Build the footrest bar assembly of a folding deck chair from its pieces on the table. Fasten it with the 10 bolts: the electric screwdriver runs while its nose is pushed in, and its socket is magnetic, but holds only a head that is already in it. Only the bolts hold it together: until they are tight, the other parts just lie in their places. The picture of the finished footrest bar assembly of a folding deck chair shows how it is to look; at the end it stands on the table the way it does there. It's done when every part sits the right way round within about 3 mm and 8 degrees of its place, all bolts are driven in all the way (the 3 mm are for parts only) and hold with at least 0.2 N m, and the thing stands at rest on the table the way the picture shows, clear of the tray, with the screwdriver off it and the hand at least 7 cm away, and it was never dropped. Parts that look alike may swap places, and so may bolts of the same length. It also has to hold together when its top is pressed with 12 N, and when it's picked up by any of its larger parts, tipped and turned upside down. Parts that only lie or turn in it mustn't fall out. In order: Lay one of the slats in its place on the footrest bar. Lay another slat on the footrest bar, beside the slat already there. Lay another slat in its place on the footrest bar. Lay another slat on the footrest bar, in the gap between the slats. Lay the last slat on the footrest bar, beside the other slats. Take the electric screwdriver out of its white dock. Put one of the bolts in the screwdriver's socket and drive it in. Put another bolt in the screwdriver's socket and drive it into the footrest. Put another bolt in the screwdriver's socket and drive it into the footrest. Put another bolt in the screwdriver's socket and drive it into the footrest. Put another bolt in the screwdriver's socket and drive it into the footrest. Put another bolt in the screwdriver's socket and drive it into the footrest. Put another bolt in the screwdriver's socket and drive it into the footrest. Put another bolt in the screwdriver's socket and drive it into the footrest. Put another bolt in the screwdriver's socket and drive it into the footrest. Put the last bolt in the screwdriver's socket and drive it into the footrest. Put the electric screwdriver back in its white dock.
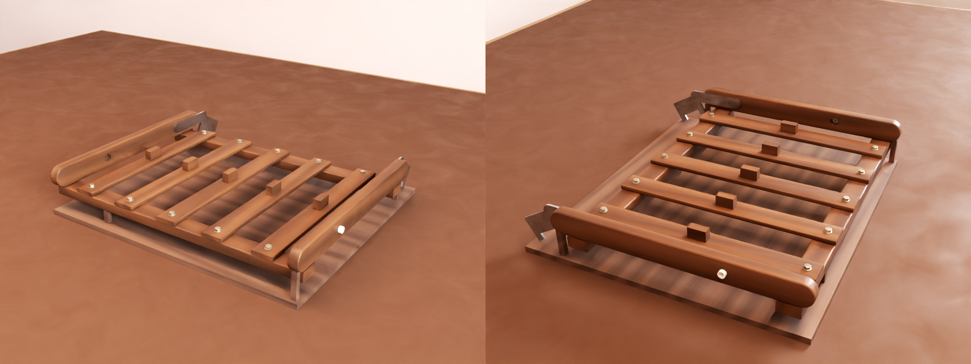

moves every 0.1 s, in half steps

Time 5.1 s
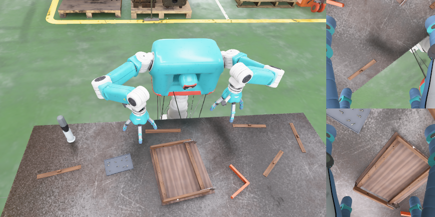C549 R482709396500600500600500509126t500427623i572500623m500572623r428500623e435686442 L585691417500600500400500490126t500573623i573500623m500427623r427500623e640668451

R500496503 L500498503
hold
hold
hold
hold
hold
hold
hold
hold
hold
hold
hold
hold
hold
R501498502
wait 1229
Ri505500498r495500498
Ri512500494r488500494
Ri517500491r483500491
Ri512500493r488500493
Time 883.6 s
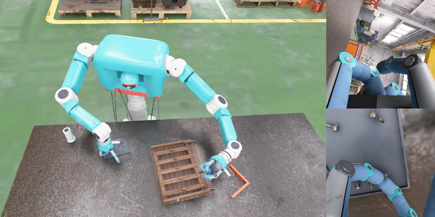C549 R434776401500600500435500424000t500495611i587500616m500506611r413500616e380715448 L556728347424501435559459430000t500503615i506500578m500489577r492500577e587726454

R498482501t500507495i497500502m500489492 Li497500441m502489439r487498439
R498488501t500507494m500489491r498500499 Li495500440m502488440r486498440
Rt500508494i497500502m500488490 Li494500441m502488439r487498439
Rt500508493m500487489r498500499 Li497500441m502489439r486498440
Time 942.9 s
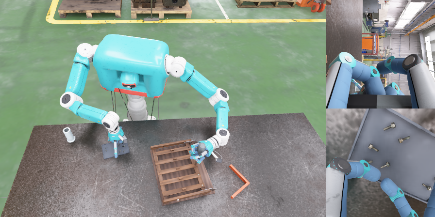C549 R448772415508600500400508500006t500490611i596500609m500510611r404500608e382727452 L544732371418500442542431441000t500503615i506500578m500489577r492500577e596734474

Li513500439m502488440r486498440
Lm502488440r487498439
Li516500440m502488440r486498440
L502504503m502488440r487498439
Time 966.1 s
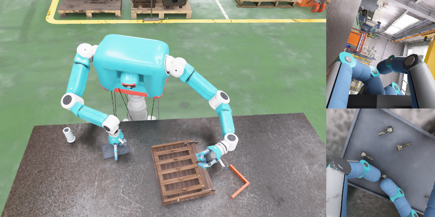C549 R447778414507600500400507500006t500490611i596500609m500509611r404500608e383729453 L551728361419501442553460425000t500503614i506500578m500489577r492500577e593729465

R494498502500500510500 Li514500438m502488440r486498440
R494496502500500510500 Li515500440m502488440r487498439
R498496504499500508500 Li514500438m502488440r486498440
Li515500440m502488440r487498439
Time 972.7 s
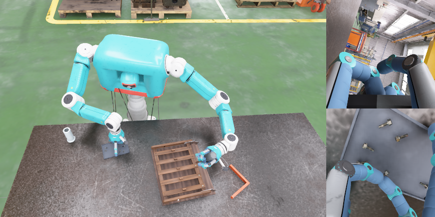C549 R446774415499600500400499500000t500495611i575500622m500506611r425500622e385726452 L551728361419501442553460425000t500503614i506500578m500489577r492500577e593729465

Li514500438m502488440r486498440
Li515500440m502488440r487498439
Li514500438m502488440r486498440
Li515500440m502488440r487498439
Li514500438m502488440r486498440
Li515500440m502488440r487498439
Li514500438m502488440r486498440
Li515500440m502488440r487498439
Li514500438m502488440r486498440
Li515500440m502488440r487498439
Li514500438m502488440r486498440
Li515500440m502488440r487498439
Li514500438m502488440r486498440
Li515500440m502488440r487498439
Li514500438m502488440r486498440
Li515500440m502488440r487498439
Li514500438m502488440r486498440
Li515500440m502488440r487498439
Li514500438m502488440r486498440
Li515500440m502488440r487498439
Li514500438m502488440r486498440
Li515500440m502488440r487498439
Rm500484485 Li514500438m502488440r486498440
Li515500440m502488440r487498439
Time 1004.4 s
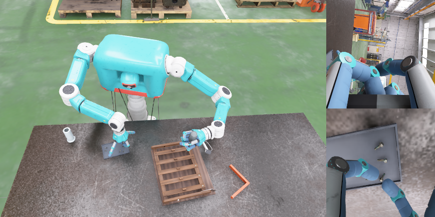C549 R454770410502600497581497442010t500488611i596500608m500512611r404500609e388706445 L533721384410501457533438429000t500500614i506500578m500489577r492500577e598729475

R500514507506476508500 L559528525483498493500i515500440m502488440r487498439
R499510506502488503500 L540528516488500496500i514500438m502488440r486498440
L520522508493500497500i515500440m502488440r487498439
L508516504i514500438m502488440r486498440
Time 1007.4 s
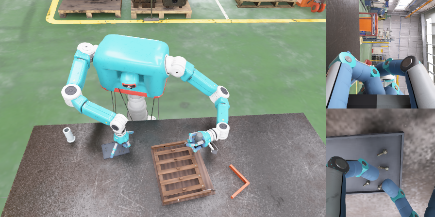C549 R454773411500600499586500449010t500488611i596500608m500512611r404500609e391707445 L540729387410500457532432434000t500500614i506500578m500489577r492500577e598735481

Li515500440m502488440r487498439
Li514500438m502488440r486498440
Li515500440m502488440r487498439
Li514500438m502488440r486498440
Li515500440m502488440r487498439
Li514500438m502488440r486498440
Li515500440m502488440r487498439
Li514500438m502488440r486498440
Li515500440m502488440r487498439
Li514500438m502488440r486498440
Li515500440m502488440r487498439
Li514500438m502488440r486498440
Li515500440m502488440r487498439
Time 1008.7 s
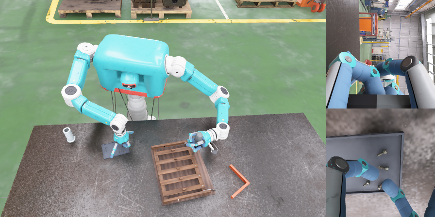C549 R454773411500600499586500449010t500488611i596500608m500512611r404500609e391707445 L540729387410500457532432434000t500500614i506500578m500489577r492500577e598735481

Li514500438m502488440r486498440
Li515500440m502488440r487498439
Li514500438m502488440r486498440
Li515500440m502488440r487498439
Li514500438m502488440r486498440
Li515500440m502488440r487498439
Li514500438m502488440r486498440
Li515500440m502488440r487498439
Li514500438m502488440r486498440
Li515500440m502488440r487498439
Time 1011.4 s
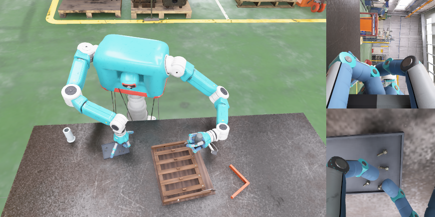C549 R454773411500600499586500449010t500488611i596500608m500512611r404500609e391707445 L540730387410500457532432434000t500500614i506500578m500489577r492500577e597735482

Li515500440m502488440r487498439
L500496503i514500438m502488440r486498440
L500498503i515500440m502488440r487498439
L500500503i514500438m502488440r486498440
Li515500440m502488440r487498439
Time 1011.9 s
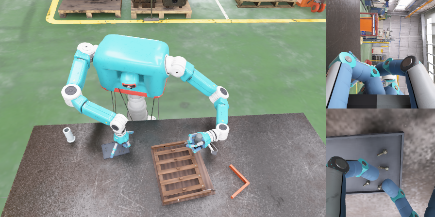C549 R454773411500600499586500449010t500488611i596500608m500512611r404500609e391707445 L540731387410500457532432434000t500500614i506500578m500489577r492500577e597736482

L501498502i514500438m502488440r486498440
L501496502i515500440m502488440r487498439
Li514500438m502488440r486498440
Li515500440m502488440r487498439
Li514500438m502488440r486498440
L500494503i515500440m502488440r487498439
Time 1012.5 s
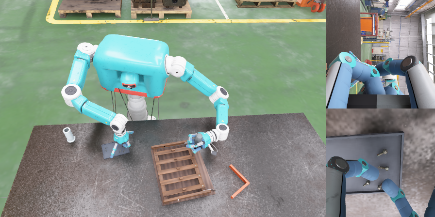C549 R454773411500600499586500449010t500488611i596500608m500512611r404500609e391707445 L540731387410500457532432434000t500500614i506500578m500489577r492500577e597736482

Li514500438m502488440r486498440
Li515500440m502488440r487498439
Li514500438m502488440r486498440
Li515500440m502488440r487498439
Li514500438m502488440r486498440
Li515500440m502488440r487498439
Li514500438m502488440r486498440
Li515500440m502488440r487498439
Li514500438m502488440r486498440
Li515500440m502488440r487498439
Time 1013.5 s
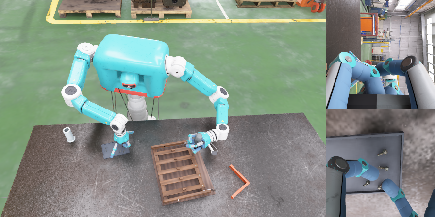C549 R454773411500600499586500449010t500488611i596500608m500512611r404500609e391707445 L540731387410500457532432434000t500500614i506500578m500489577r492500577e597736482

Li514500438m502488440r486498440
Li515500440m502488440r487498439
Li514500438m502488440r486498440
Li515500440m502488440r487498439
Li514500438m502488440r486498440
Li515500440m502488440r487498439
Li514500438m502488440r486498440
Li515500440m502488440r487498439
Li514500438m502488440r486498440
Li515500440m502488440r487498439
Li514500438m502488440r486498440
Li515500440m502488440r487498439
Li514500438m502488440r486498440
Li515500440m502488440r487498439
L500496500i514500438m502488440r486498440
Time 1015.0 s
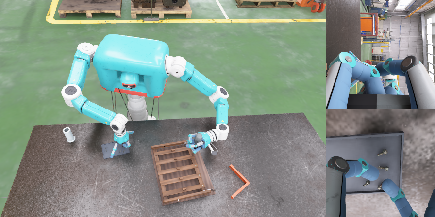C549 R454773411500600499586500449010t500488611i596500608m500512611r404500609e391707445 L540731387410500457532432434000t500500614i506500578m500489577r492500577e597736482

Li515500440m502488440r487498439
L500498500i514500438m502488440r486498440
Li515500440m502488440r487498439
L500498500i514500438m502488440r486498440
Li515500440m502488440r487498439
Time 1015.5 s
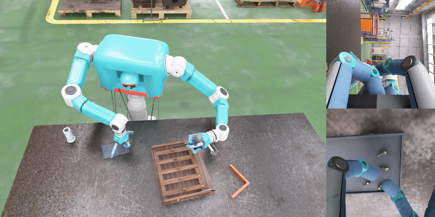C549 R454773411500600499586500449010t500488611i596500608m500512611r404500609e391707445 L540731386410500457531432434000t500500614i506500578m500489577r492500577e597736481

L501498502i514500438m502488440r486498440
Li515500440m502488440r487498439
L501498504i514500438m502488440r486498440
L501496504i515500440m502488440r487498439
L501496504i514500438m502488440r486498440
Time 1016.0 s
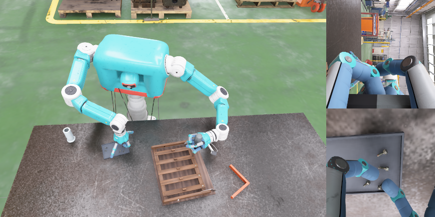C549 R454773411500600499586500449010t500488611i596500608m500512611r404500609e391707445 L540731387410500457531432434000t500500614i506500578m500489577r492500577e597736482

Li515500440m502488440r487498439
Li514500438m502488440r486498440
L501494502i515500440m502488440r487498439
Li514500438m502488440r486498440
L500496500i515500440m502488440r487498439
Li514500438m502488440r486498440
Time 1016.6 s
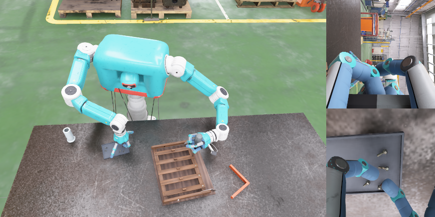C549 R454773411500600499586500449010t500488611i596500608m500512611r404500609e391707445 L540731387410500457531432434000t500500614i506500578m500489577r492500577e597736482

Li515500440m502488440r487498439
Li514500438m502488440r486498440
Li515500440m502488440r487498439
Li514500438m502488440r486498440
Li515500440m502488440r487498439
Li514500438m502488440r486498440
Li515500440m502488440r487498439
Li514500438m502488440r486498440
Li515500440m502488440r487498439
Li514500438m502488440r486498440
Li515500440m502488440r487498439
Li514500438m502488440r486498440
Li515500440m502488440r487498439
Li514500438m502488440r486498440
Li515500440m502488440r487498439
Li514500438m502488440r486498440
Li515500440m502488440r487498439
Li514500438m502488440r486498440
Li515500440m502488440r487498439
Li514500438m502488440r486498440
Li515500440m502488440r487498439
Li514500438m502488440r486498440
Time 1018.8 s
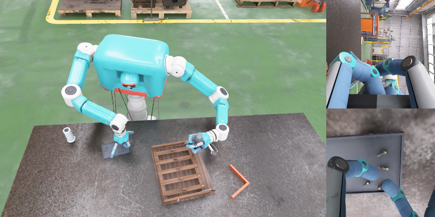C549 R454773411500600499586500449010t500488611i596500608m500512611r404500609e391707445 L540731387410500457531432434000t500500614i506500578m500489577r492500577e597736481

Li515500440m502488440r487498439
Li514500438m502488440r486498440
Li515500440m502488440r487498439
Li514500438m502488440r486498440
Li515500440m502488440r487498439
Li514500438m502488440r486498440
L501498502i515500440m502488440r487498439
L501502502i514500438m502488440r486498440
Li515500440m502488440r487498439
L501504502i514500438m502488440r486498440
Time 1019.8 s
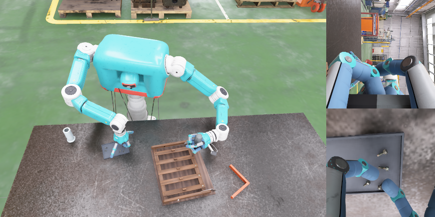C549 R454773411500600499586500449010t500488611i596500608m500512611r404500609e391707445 L540732387410500457531431434000t500500614i506500578m500489577r492500577e597736481

Li515500440m502488440r487498439
Li514500438m502488440r486498440
L501504502i515500440m502488440r487498439
Li514500438m502488440r486498440
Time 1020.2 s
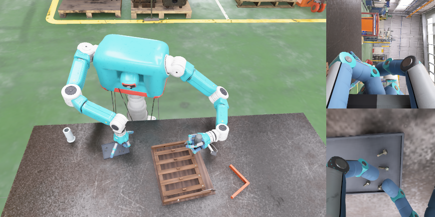C549 R454773411500600499586500449010t500488611i596500608m500512611r404500609e391707445 L540732387410501457531431434000t500500614i506500578m500489577r492500577e597736481

Li515500440m502488440r487498439
Li514500438m502488440r486498440
L501504502i515500440m502488440r487498439
Li514500438m502488440r486498440
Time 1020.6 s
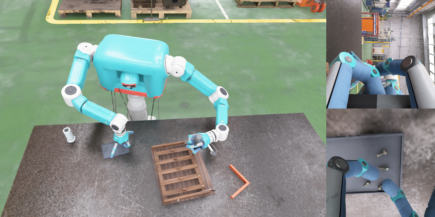C549 R454773411500600499586500449010t500488611i596500608m500512611r404500609e391707445 L540732387410501457531431434000t500500614i506500578m500489577r492500577e597736481

Li515500440m502488440r487498439
Li514500438m502488440r486498440
L503504500i515500440m502488440r487498439
Li514500438m502488440r486498440
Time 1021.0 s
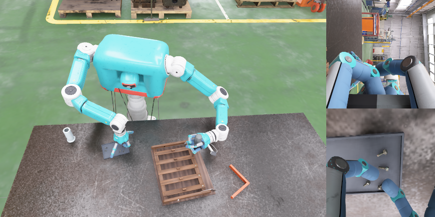C549 R454773411500600499586500449010t500488611i596500608m500512611r404500609e391707445 L540732387410501457531431434000t500500614i506500578m500489577r492500577e597736481

Li515500440m502488440r487498439
Li514500438m502488440r486498440
Li515500440m502488440r487498439
L501504502i514500438m502488440r486498440
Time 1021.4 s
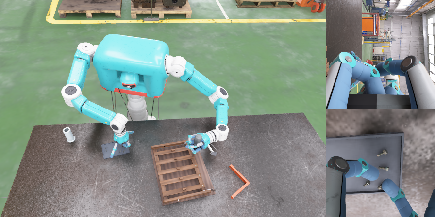C549 R454773411500600499586500449010t500488611i596500608m500512611r404500609e391707445 L540733387410501457531431434000t500500614i506500578m500489577r492500577e597736481

Li515500440m502488440r487498439
Li514500438m502488440r486498440
Li515500440m502488440r487498439
L504504502i514500438m502488440r486498440
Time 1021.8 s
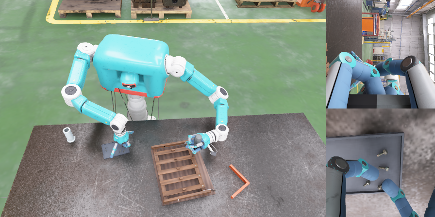C549 R454773411500600499586500449010t500488611i596500608m500512611r404500609e391707445 L539733387410501457531431434000t500500614i506500578m500489577r492500577e597736481

Li515500440m502488440r487498439
Li514500438m502488440r486498440
Li515500440m502488440r487498439
L501504502i514500438m502488440r486498440
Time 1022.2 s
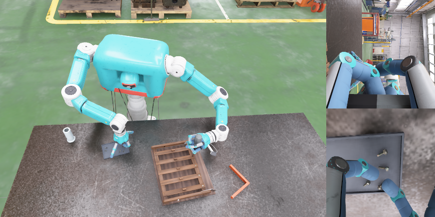C549 R454773411500600499586500449010t500488611i596500608m500512611r404500609e391707445 L540733387410501457531431434000t500500614i506500578m500489577r492500577e597736482

Li515500440m502488440r487498439
Li514500438m502488440r486498440
L503504500i515500440m502488440r487498439
Li514500438m502488440r486498440
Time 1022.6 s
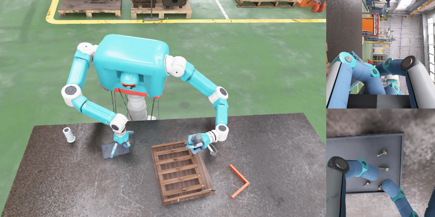C549 R454773411500600499586500449010t500488611i596500608m500512611r404500609e391707445 L540733387410501457531431434000t500500614i506500578m500489577r492500577e597736481

Li515500440m502488440r487498439
Li514500438m502488440r486498440
Li515500440m502488440r487498439
L501504502i514500438m502488440r486498440
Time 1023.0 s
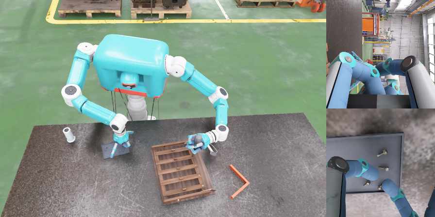C549 R454773411500600499586500449010t500488611i596500608m500512611r404500609e391707445 L540733387410501457531431434000t500500614i506500578m500489577r492500577e597737481

Li515500440m502488440r487498439
Li514500438m502488440r486498440
L503504500i515500440m502488440r487498439
Li514500438m502488440r486498440
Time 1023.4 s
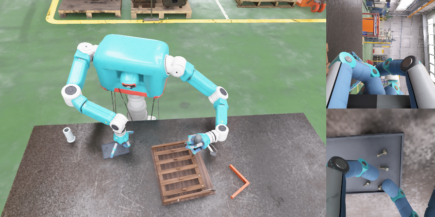C549 R454772411500600499586500449010t500488611i596500608m500512611r404500609e391707445 L540733387410501456531431434000t500500614i506500578m500489577r492500577e597737482

Li515500440m502488440r487498439
Li514500438m502488440r486498440
Li515500440m502488440r487498439
Li514500438m502488440r486498440
Li515500440m502488440r487498439e488520504
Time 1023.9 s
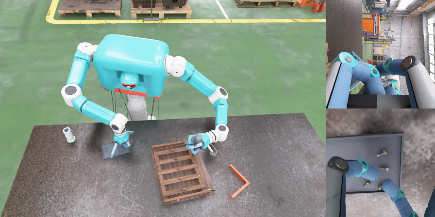C549 R454772411500600499586500449010t500488611i596500608m500512611r404500609e391707445 L540733387410501457531431434000t500500614i506500578m500489577r492500577e597737481

Li514500438m502488440r486498440
Li515500440m502488440r487498439
Li514500438m502488440r486498440
Li515500440m502488440r487498439
